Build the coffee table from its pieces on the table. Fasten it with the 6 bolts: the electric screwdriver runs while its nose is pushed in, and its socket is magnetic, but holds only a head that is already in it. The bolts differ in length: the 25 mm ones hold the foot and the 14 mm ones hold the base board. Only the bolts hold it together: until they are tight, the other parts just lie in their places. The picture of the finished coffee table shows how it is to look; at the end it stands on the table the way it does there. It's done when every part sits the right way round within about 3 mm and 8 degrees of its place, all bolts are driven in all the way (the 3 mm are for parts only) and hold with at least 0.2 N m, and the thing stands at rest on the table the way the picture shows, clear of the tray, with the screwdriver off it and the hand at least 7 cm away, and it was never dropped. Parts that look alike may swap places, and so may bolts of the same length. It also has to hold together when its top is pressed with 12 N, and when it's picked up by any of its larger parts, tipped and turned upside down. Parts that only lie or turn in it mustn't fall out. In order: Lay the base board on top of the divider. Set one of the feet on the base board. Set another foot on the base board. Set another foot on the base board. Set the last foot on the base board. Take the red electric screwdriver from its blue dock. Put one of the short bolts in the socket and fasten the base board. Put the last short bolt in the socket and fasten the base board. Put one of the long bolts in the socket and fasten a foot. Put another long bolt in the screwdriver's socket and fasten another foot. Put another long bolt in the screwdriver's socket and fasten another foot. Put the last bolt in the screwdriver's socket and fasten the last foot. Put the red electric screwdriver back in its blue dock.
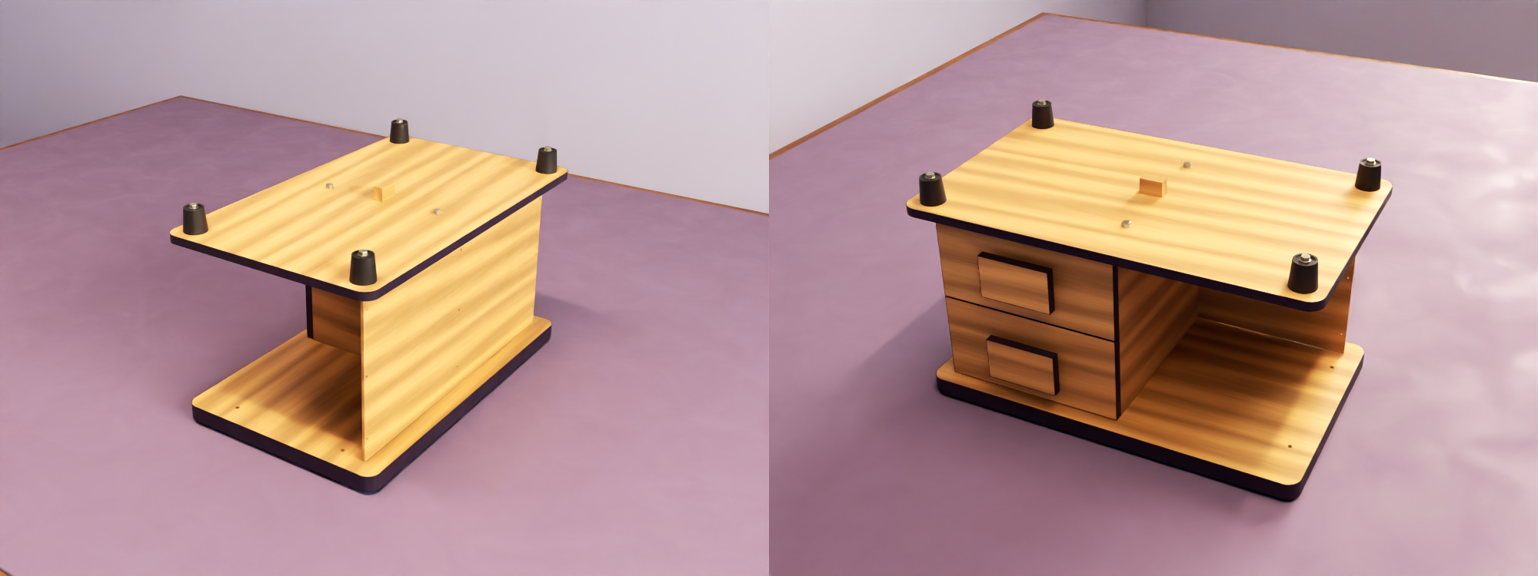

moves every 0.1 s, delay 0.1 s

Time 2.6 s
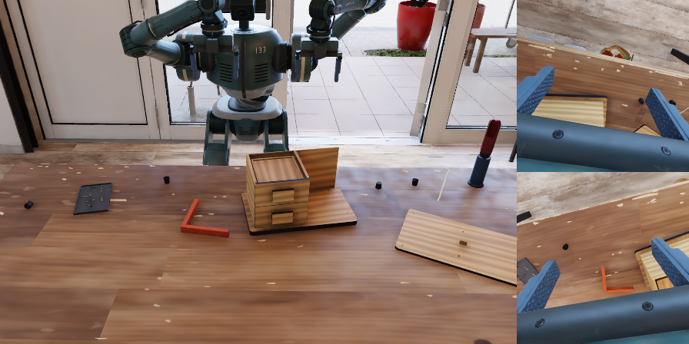C532 R470611560500600500600500499110e408590584 L549619578501600500600499499110e598566635

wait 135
R500498500 L500498500
R500494500 L500494500e500494500
R500488500e500487500 L500488500e500487500
R500482500e499481500 L500482500e500480500
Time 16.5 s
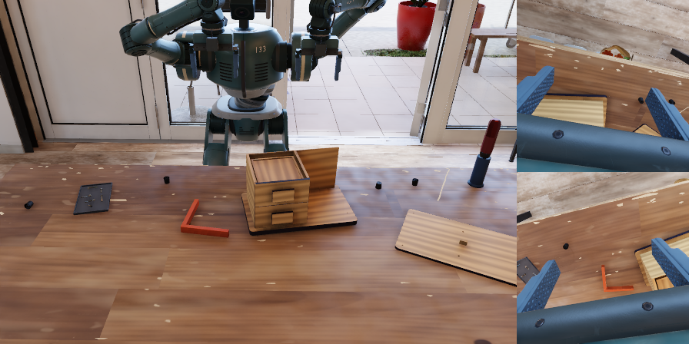C532 R470609560500600500600500499110e408589584 L549617578501600500600499499110e598566635

R500477500e500477500 L500477500e500476500
R500472500e500472500 L500472500e500472500
R500469500e500468500 L500469500e501468499
R500467500e499466499 L500466500e502464499
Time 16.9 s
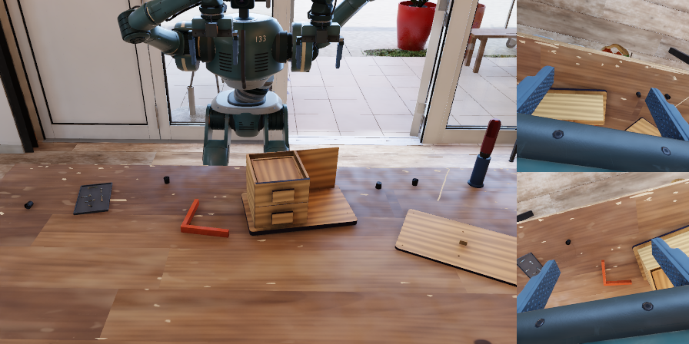C532 R470598560500600500600500499110e408579585 L549607578501600500600499499110e597556635

R500465500e498463497 L500465500e503460498
R500464500e497462496 L500465500e505457497
R500465500e496462494 L500466501e507455496
R501467500e495463491 L500467500e509454494
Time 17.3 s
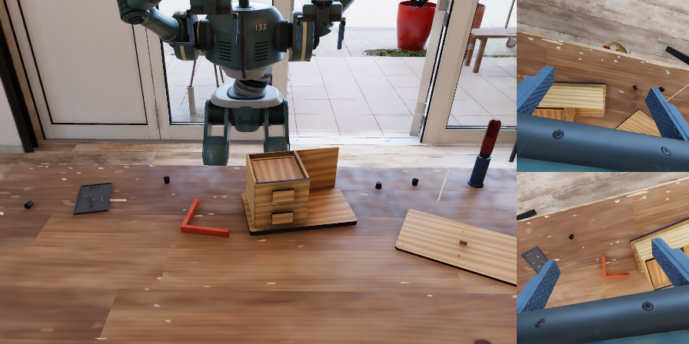C532 R470583560500600500600500499110e409565587 L549592578501600500600499499110e596544636

R501471500e494465490 L500471500e511454493
R500475500e493469488 L500475500e513456492
R500480500e492474488 L501480500e514460492
R500486500e492479488 L501486500e514465492
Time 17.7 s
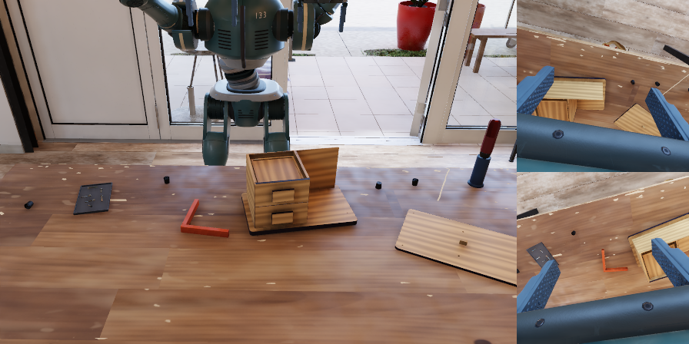C532 R470571560500600500600500499110e410553588 L548580578501600500600499499110e594533637

R500492500e492485488 L500493501e513473493
Re494492490 L500498500e511481493
Le508488495
L500500500
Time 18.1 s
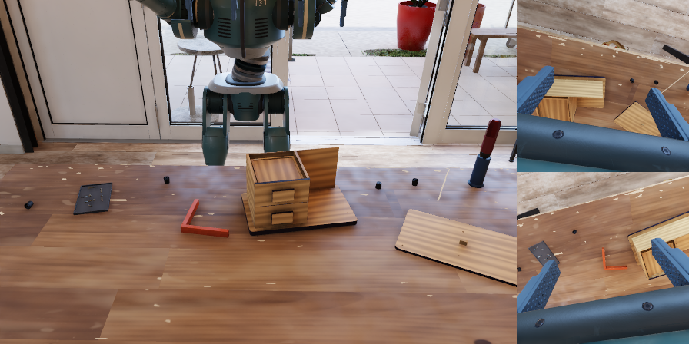C532 R470568560500600500600500499110e408548585 L549577578501600500600499499110e597525636

hold
hold
hold
hold
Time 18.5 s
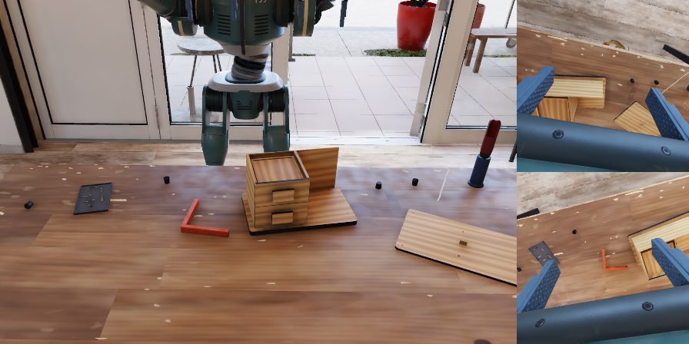C532 R470569560500600500600500499110e407547585 L549577578501600500600499499110e598524635

hold
L501500499
L503500497499500500500
L505501495497499500500
L508502492495498501500e504502506
L511504489493498501500
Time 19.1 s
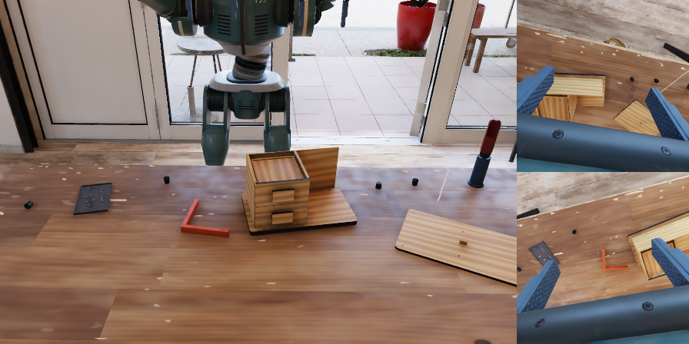C532 R470568560500600500600500499110e407547585 L550577577501600498600499500110e598525635

L514504486491499500500e506504509
L517505483490499500500e507505511
L520505481489498500500e508506512
L523506480487498500500e510508513
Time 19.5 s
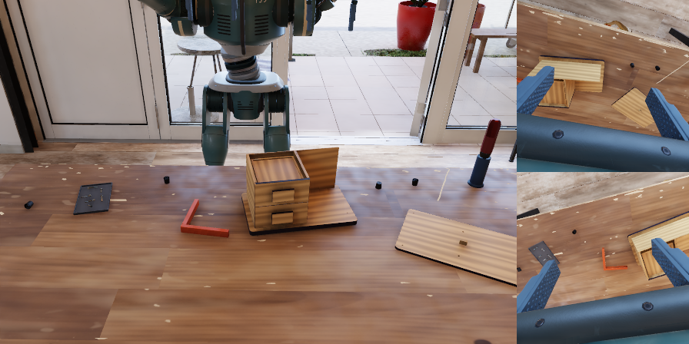C532 R470568560500600500600500499110e407547585 L555579571500599486600500502110e601526639

L525506478485499500500e512510515
L526506478484501500500e512512516
L527506477484501500500e512514516
L527506477483502499500e513516516
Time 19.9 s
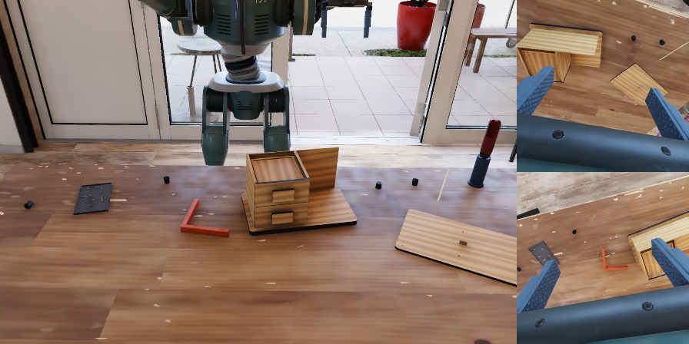C532 R470568560500600500600500499110e407547585 L566582562500594466600501503110e606531645

L526507477482504498500e514518515
L523507479481505498500e514520515
L519508480481507498500e514522514
L513508481480509498500e513524513
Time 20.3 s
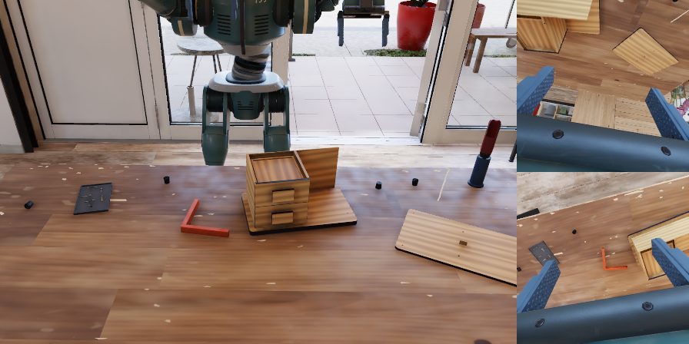C532 R470568560500600500600500499110e407547585 L577585553499582443600500497110e612538651

L506507482480511497500
L498503482478515496500
L491494481473519493500
L485480480468522488500
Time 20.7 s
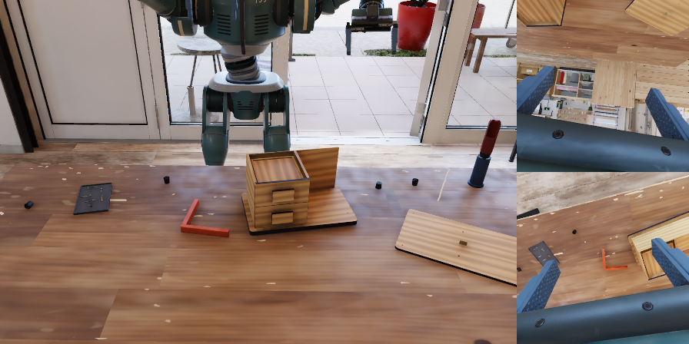C532 R470568560500600500600500499110e407547585 L580587545490562422598492481110e617550656

L481465482464523482500e508526501
L478455487461524477500
L474452494459524474500
L470454503458523472500
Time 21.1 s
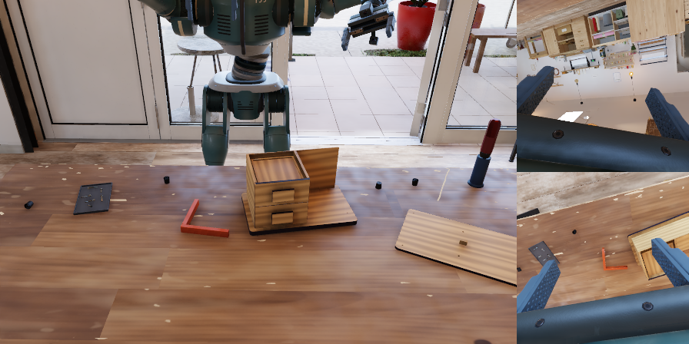C532 R470568560500600500600500499110e407547585 L572574537470522407581454463110e621561657

L464460512458522470500
L459469520457522469500
L456479526458523468500
L455490532458523467500
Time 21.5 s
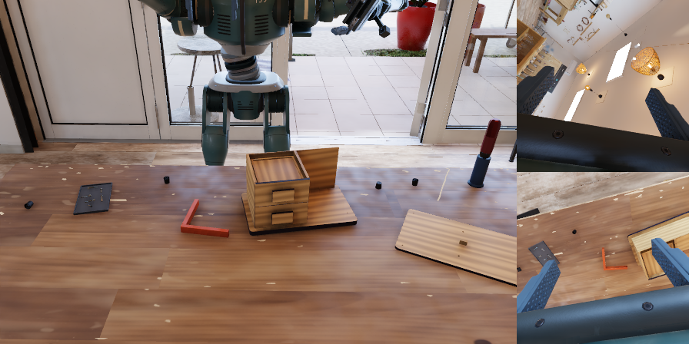C532 R470568560500600500600500499110e407547585 L557558542441487420539409486110e623571653

L456504535459523467500
L459514538460524468500
L464525537461524467500
L470534535462524467500e498510479
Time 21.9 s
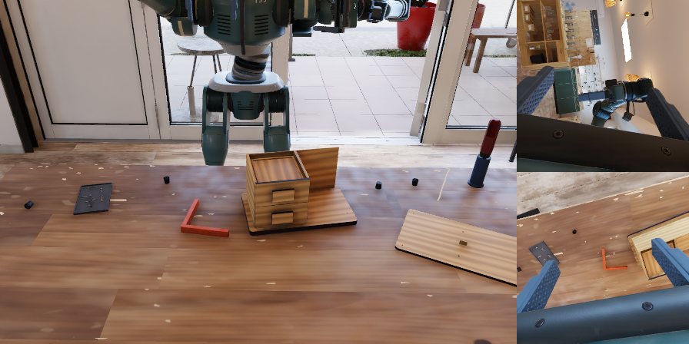C532 R470568560500600500600500499110e407547585 L539558556412486456495408538110e623578646

Re501502499 L477541531465524468500e497505479
L485547527467525468500
L492553526465528464500
L501551517469526466500e495497478
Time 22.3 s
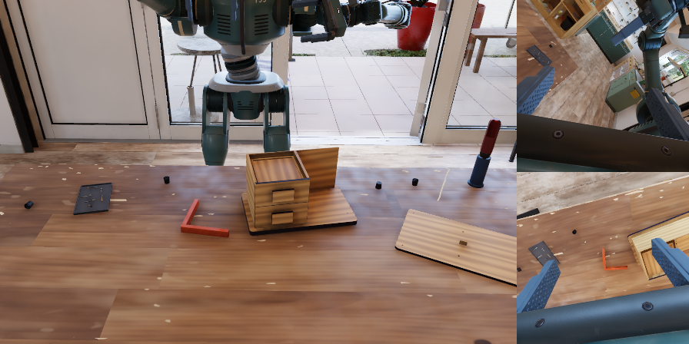C532 R470569560500600500600500499110e407548584 L529574569402516488481445582110e622582637

R500500500e500500499 L510548510475523469500
L517545505478522470500e495494482
Re502503500 L522540500480521470500
L526532496482520471500e495490483
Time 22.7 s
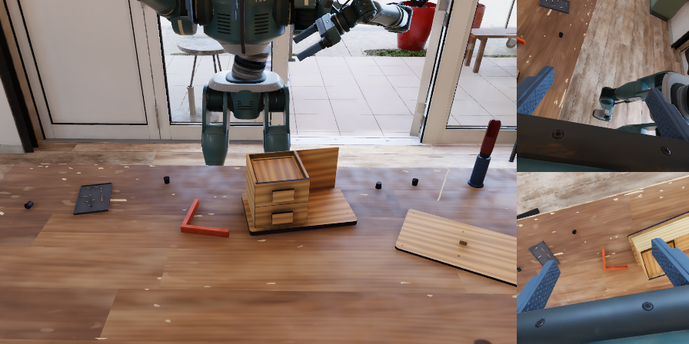C532 R470569560500600500600500499110e407547584 L532595574420559507499488599110e620582628

Re502503501 L529529493485518472500
L530520491487516474500e495487487
Re502503501 L530517491490514476500
L529509489491512478500e495487490
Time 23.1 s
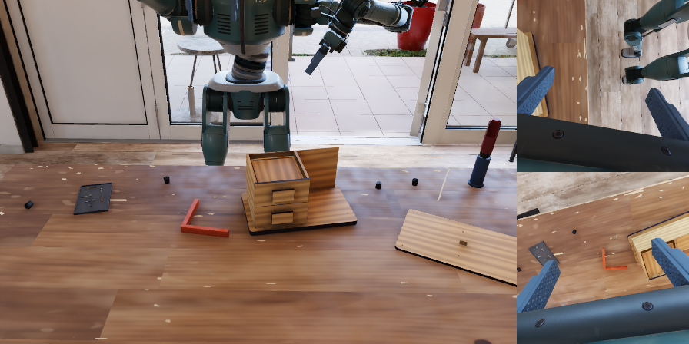C532 R470569560500600500600500499110e407547584 L544607572452588508526506596110e618579622

Re502504501 L527508490493511479500
L524502490494509481500e496487492
Re502504501 L521502493496507484500
L518498493496506487500e497490496
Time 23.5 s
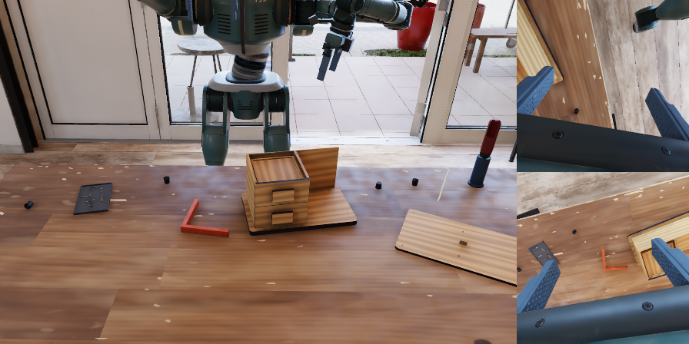C532 R470569560500600500600500499110e407547584 L555611568482598503543505590110e616576618

L515500495498504489500
L511497495498503492500
L506499497499502495500
L503499499
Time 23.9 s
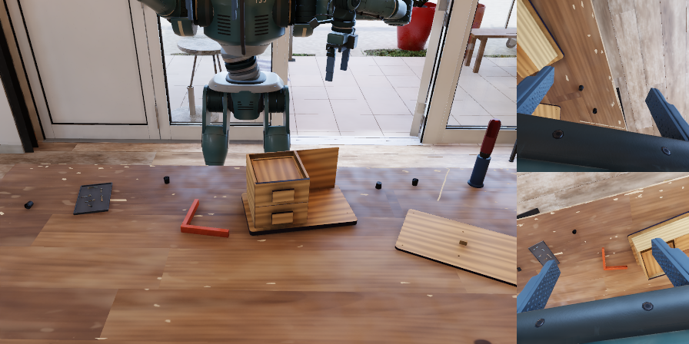C532 R470568560500600500600500499110e408547584 L562610565498600500550501587110e615573616

hold
hold
L500500500
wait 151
B500501499
B500504496
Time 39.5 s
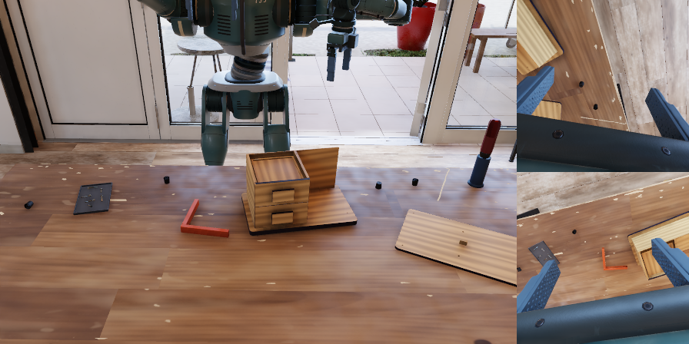C532 R470568560500600500600500499110e408547584 L563609565500600499550501586110e615573616

B500508492
B500512489
B499516486
B499519483
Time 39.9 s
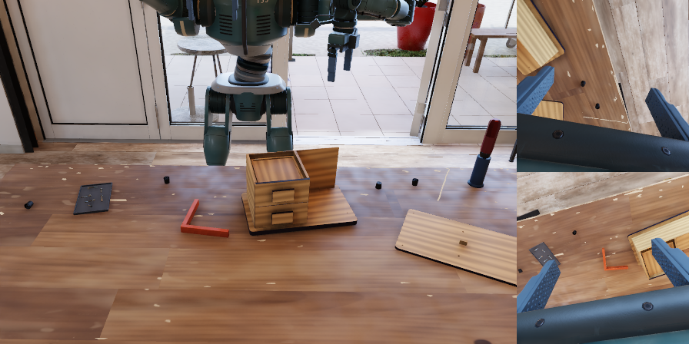C532 R471568561500600500600500497110e409547586 L563609563500600499552501585110e617573613

B500522479
B500524476
B500527474
B500530472
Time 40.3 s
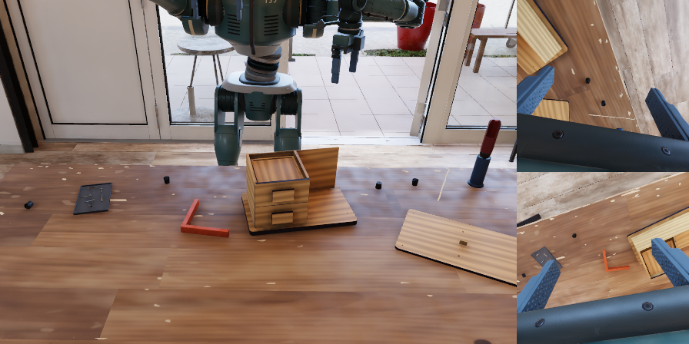C532 R474568562500600500600500491110e414547591 L566609559500600499557501582110e623573606

B500533470
B499535467
B499536466
B500537465
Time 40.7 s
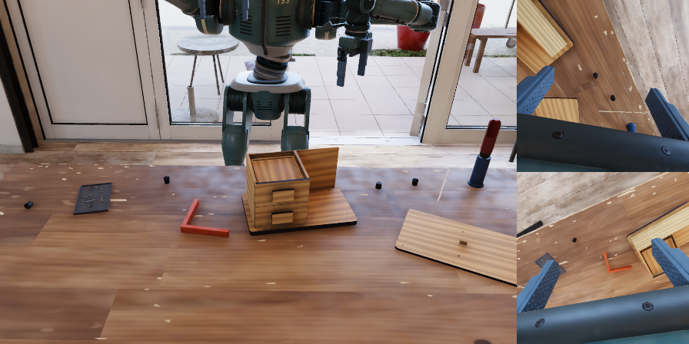C532 R479568563500600500598500482110e421547598 L571609552500600499564501577110e631573594

B500538464
B500539463
B500540462
B500540462
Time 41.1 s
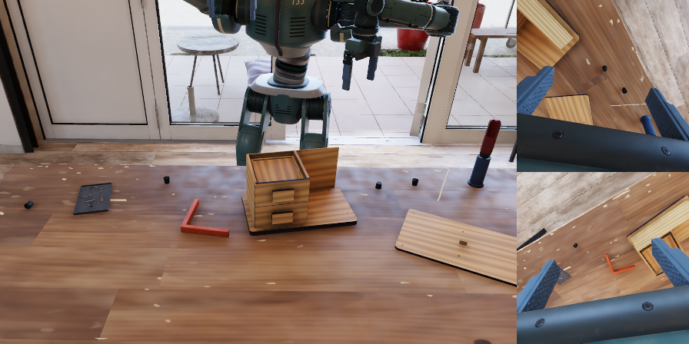C532 R484568565500600500596500472110e431547605 L575609544500600499572501569110e639573579

B500540462
B500539463
B500538464
B500536466
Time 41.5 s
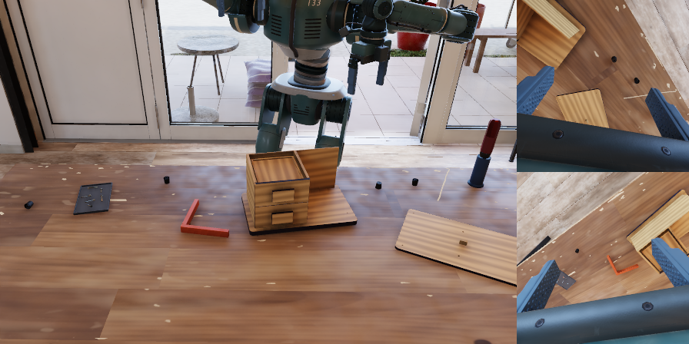C532 R490568565500600500592500461110e442547611 L578609535500600499579501561110e645573562

B500535467
B500533469
B500531471
B499528473
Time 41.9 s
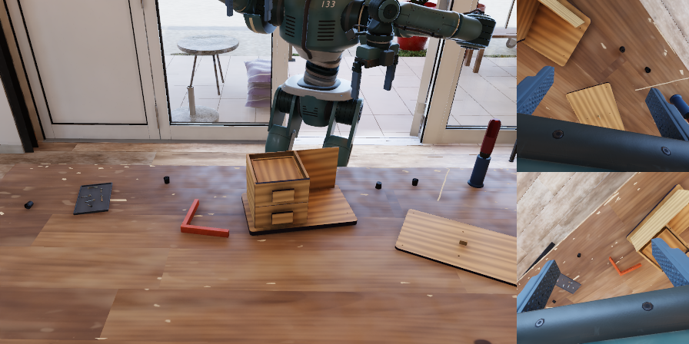C532 R496568565500600500588500453110e452547616 L580609526500600499585501553110e650573546

B499526476
B500523478
B500520481
B500516485
